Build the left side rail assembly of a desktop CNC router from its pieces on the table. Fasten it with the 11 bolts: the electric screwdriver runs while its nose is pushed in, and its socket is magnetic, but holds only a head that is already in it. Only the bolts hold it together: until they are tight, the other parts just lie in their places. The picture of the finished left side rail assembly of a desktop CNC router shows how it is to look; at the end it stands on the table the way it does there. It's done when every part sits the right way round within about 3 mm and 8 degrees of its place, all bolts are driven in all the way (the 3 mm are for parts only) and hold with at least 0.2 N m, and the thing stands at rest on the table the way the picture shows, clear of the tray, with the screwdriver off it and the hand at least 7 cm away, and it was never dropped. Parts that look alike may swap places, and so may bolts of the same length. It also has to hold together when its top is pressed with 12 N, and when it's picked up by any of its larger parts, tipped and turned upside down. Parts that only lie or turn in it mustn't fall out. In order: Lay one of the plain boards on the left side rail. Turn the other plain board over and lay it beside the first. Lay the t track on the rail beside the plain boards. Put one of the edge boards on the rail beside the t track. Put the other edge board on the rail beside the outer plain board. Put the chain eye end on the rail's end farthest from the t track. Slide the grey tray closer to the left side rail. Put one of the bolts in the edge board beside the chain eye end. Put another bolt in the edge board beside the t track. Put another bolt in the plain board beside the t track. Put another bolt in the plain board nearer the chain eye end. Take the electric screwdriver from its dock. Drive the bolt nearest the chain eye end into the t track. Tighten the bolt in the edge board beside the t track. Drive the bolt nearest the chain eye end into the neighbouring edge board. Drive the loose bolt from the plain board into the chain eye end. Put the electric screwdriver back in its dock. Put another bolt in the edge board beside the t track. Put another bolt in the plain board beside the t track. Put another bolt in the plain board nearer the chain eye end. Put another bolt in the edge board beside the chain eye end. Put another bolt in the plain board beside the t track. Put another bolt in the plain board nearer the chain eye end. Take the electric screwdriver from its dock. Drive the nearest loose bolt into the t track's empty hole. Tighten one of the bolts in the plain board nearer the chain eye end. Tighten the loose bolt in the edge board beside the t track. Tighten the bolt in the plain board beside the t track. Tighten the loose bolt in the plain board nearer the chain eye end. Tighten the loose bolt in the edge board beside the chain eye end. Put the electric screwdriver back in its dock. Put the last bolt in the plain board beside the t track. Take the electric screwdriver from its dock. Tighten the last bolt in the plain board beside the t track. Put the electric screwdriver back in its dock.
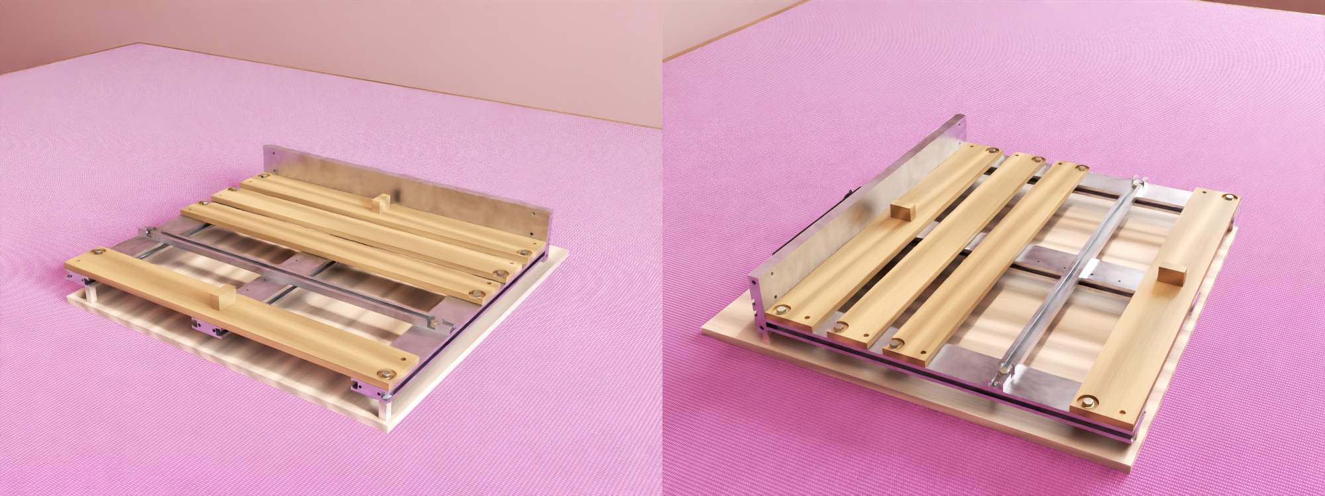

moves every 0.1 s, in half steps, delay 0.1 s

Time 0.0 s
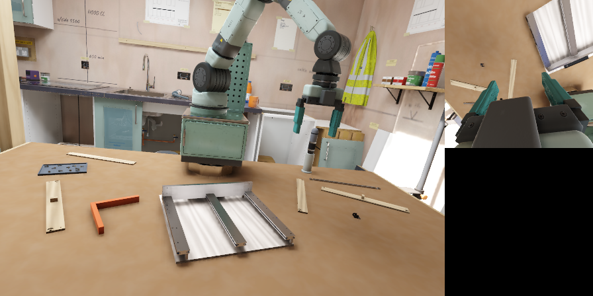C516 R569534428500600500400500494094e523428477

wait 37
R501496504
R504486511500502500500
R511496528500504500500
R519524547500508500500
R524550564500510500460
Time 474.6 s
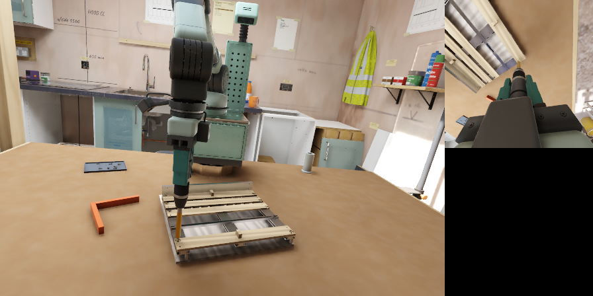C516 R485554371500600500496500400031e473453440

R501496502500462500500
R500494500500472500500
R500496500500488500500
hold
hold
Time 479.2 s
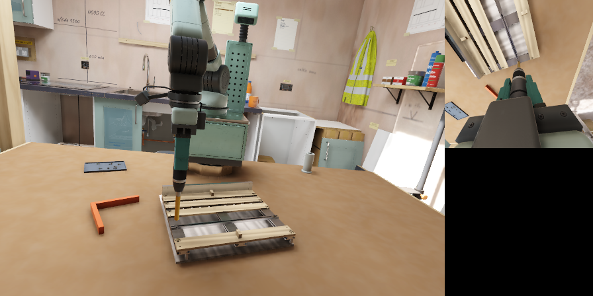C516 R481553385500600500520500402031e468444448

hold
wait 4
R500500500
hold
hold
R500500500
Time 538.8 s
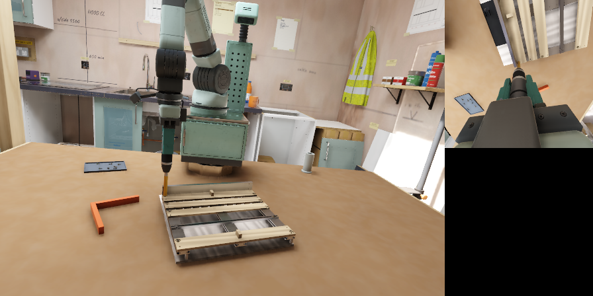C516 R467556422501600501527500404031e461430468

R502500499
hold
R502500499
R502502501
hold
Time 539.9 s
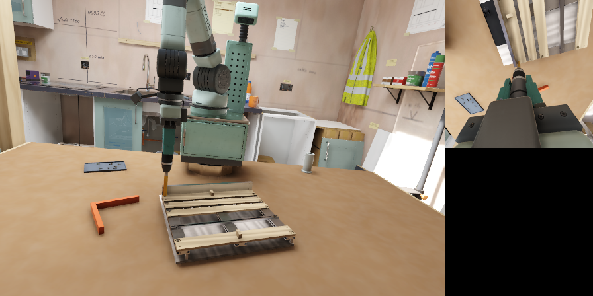C516 R467556422500600500527500404031e461430468

hold
hold
hold
R500502500
R500504500
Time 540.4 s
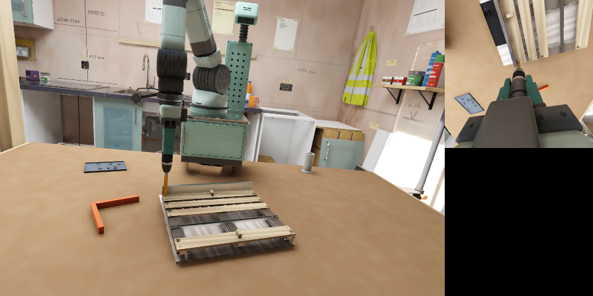C516 R467556422500600500527500404031e461430468

R498506501
hold
R500506500
R500506500
R500506500
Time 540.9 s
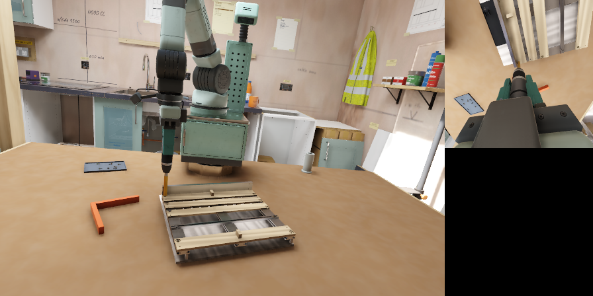C516 R467557422500600500527500404031e461431468

hold
R500506500
R500508500
hold
hold
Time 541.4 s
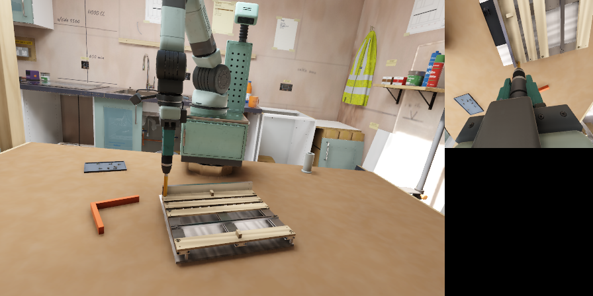C516 R467557422501600501527500404031e461431467

hold
hold
R500508500
hold
hold
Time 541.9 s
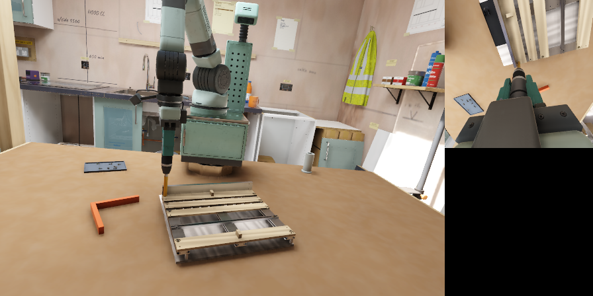C516 R467558422501600501527500404031e461431467

hold
hold
hold
R501508502
hold
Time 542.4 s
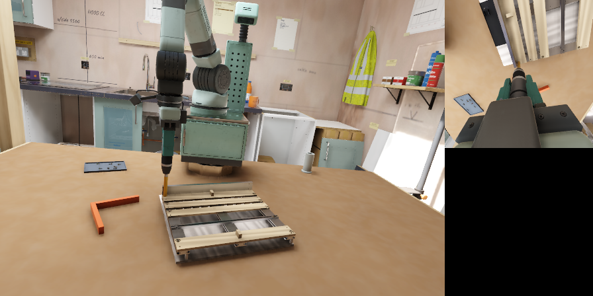C516 R467558422501600501527500404031e461431467

hold
R500506500
hold
R500508500
hold
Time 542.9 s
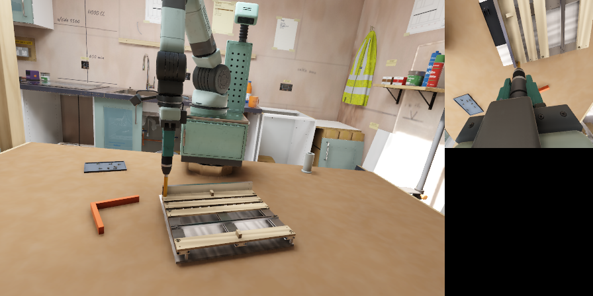C516 R467558422501600500527500404031e461431467

hold
hold
R500508500
hold
hold
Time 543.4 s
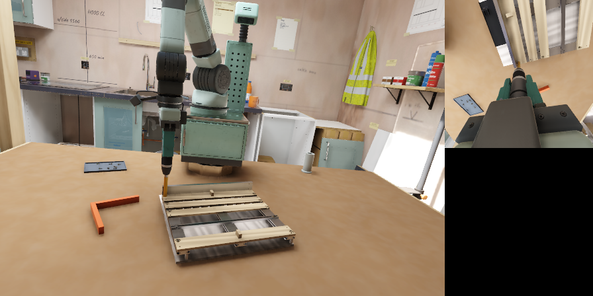C516 R467558422501600501527500404031e461431467

hold
hold
R500508500
hold
hold
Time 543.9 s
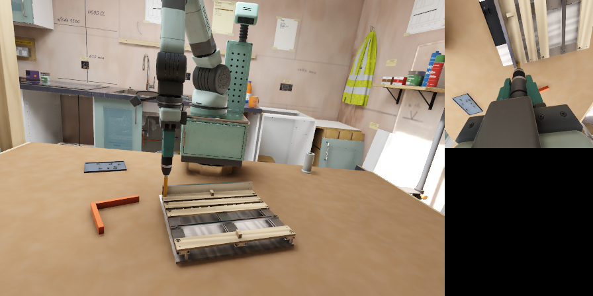C516 R467558422500600501528500404031e461431466

hold
hold
hold
hold
Re489506497
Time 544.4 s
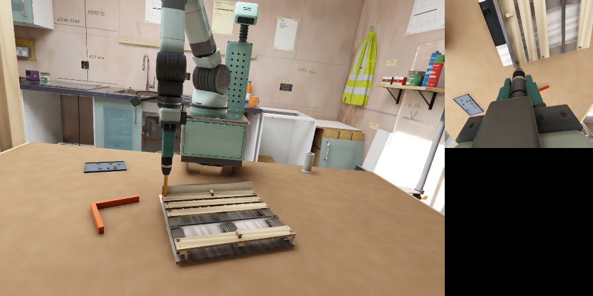C516 R467558422501600501527500404031e461431466

R500506500
R500502500
R500496500
R500492500
R500492500
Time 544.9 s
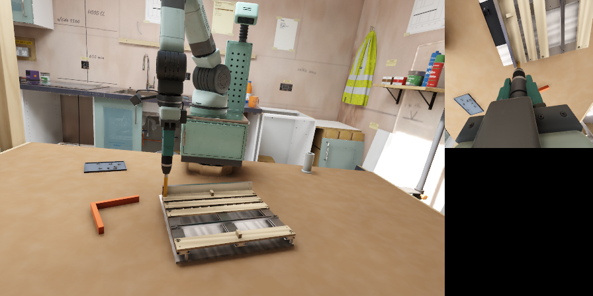C516 R467557422501600501527500404031e459431467

R500490500
R500488500
R500492500
R500494500
hold
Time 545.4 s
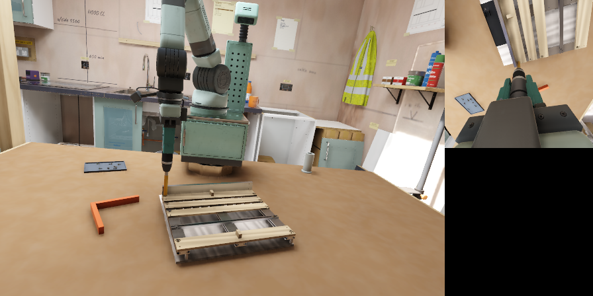C516 R467556422501600500527500404031e460430469

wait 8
R501496498
R504488484
R509480468
R518480449
R524486434500502500500
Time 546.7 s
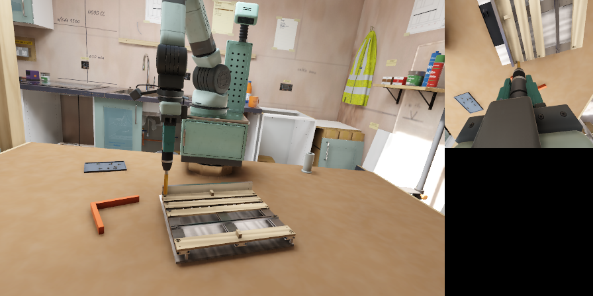C516 R468553419501600500527500404031e460430468

R522492435
R518498442
R514506458
R509510474
R503506489
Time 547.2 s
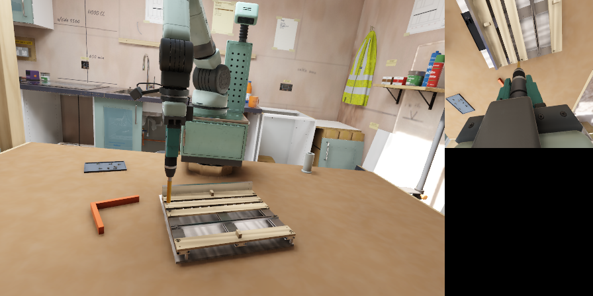C516 R473552404501600501526500404031e462436460

hold
hold
hold
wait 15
R502502499
R506506498
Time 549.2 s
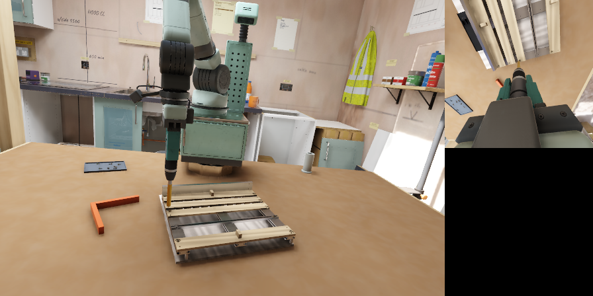C516 R473553402501600500526500404031e462437459

R506506498
hold
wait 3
R500500500
hold
R502500499
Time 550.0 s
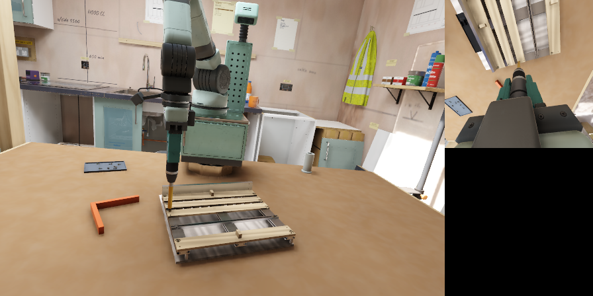C516 R474555402501600500526500404031e462437458

R502500499
R500500500
hold
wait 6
R500500500
hold
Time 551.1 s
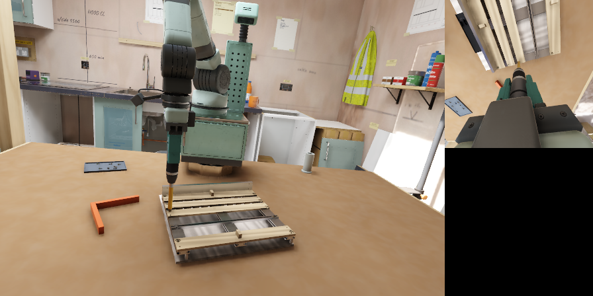C516 R474555402501600500526500404031e462438457

R501500498
R503500497
R501500496
R497500497
hold
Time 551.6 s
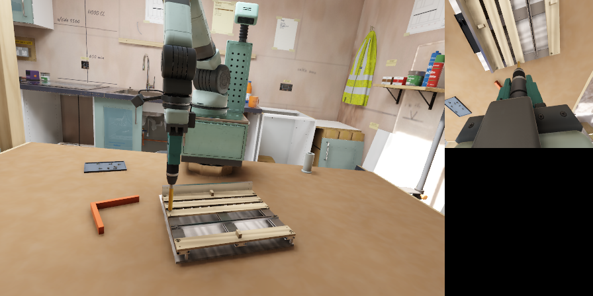C516 R474555401501600500526500404031e462438457

R496500499
R496500499
R496500501
R497500503
R497500505
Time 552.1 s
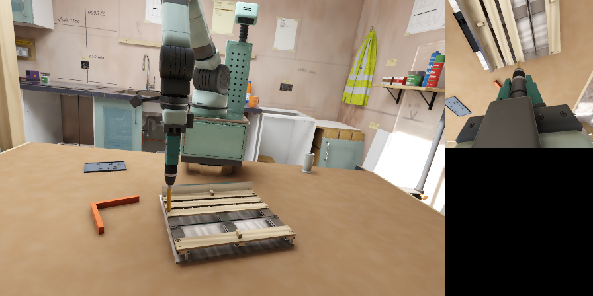C516 R473556401501600500526500404031e461439456

R499500504
R499500504
R501500504
R502500506
R504502505
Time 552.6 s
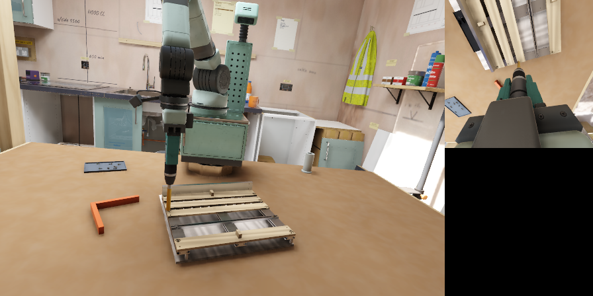C516 R473556402500600499526499403031e461438457

R504500501
R506500500
R506502498
R506502498
R501500498
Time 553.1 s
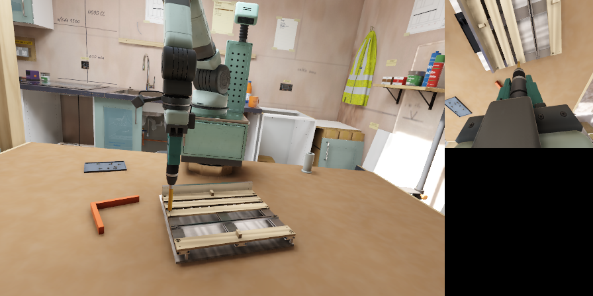C516 R474556402500600500526500404031e462438457

R503498497
R501500496
R499500498
R498500501
R496500501
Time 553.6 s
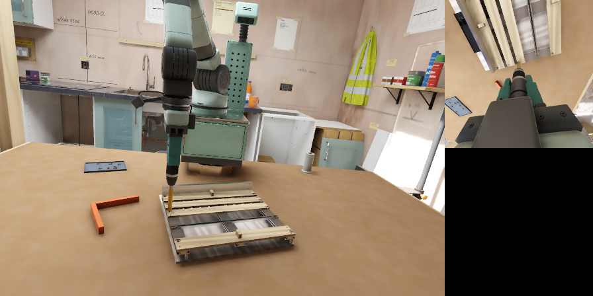C516 R474556402500600501526501404031e462438456

R496502501
R496502499
R496500499
R498500501
hold
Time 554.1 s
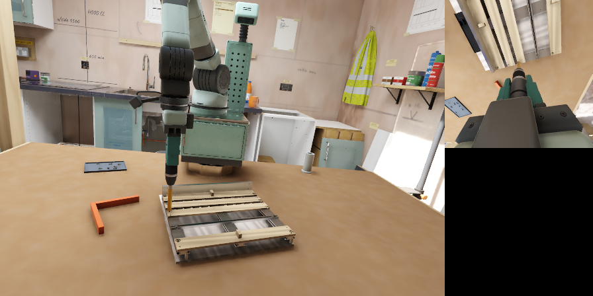C516 R474556402501600501526500404031e461439457

R500502500
R500500500
hold
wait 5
Re511498496
hold
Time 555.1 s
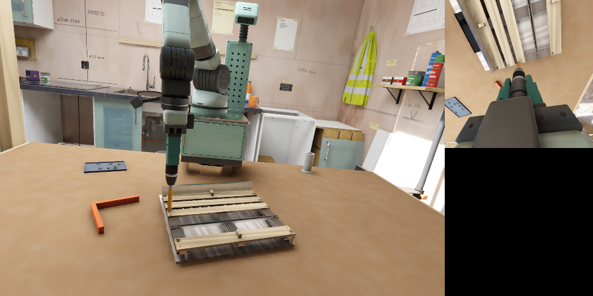C516 R474556402501600500526500404031e461438457

R502500499
hold
hold
R500498500
hold
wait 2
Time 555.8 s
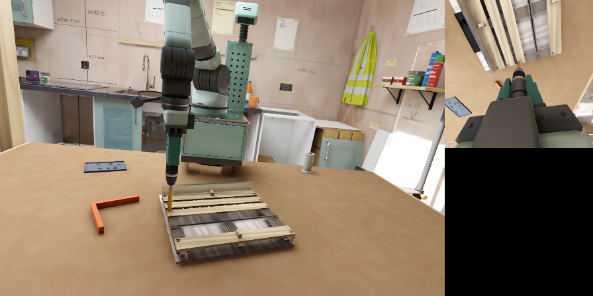C516 R474556402501600500526500404031e463438456

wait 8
R500496500
hold
R500498500
hold
R500498500
hold
hold
R500496500
hold
hold
hold
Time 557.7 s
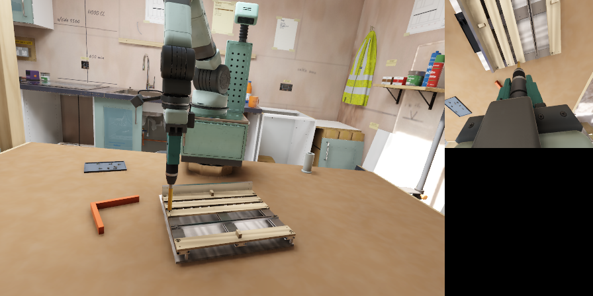C516 R474556402501600500526500404031e463438457

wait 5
R500496500
hold
R500496500
R500496500
R500494500
hold
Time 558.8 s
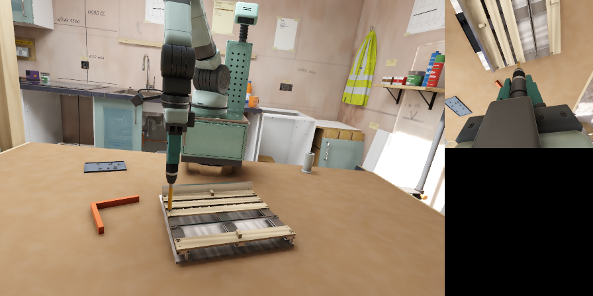C516 R474555402501600500526500404031e463437457

hold
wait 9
R500490500
R501472502
R509460514
R524456539502500501500
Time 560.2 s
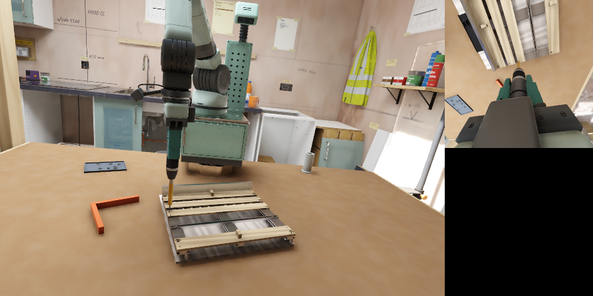C516 R474551402501600500526500403031e463436459

R538462564
R551474578504500501500
R559484584
R561490590504500501500
R559498591504500501500
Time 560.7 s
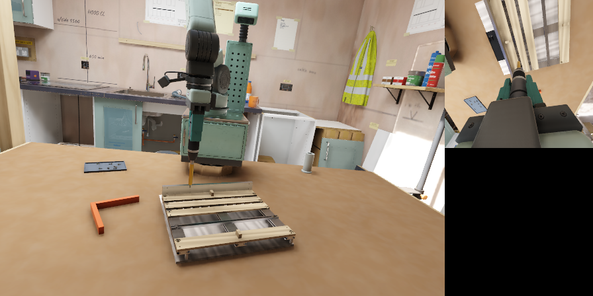C516 R487544421500600503526503403031e471426471

R558506587504500501500
R555514584506500500500
R549518577
R541526565
R531534545502500499500
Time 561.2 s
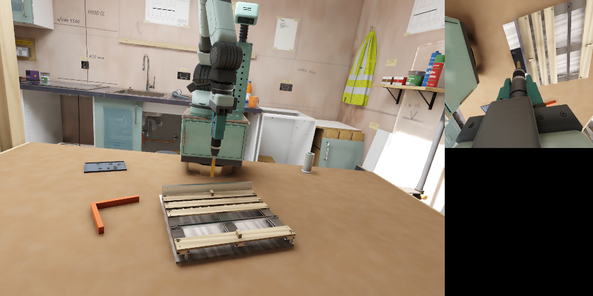C516 R501547444499600506526506404031e481420479

R518538526
R508534512
R501524504
hold
hold
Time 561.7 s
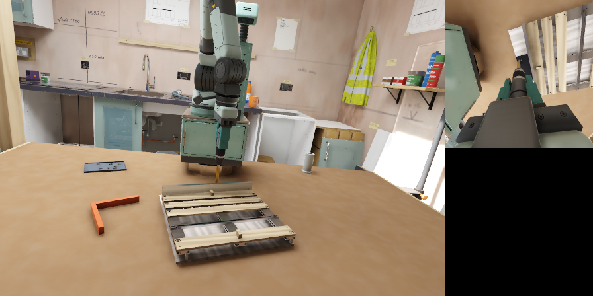C516 R505556449499600507526507404031e484423472

hold
hold
hold
hold
hold
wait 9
